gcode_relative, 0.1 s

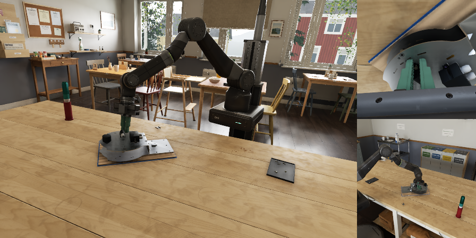R 666 -316 831, 25 11 -96, -29 96 3, 10. Base. Camera 1309 374 1227, -80 -50 -34, -55 84 5

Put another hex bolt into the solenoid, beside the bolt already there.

G91 G1 X0.0 Y0.0 Z0.0 A0.0 B0.0 C0.0 S10.1
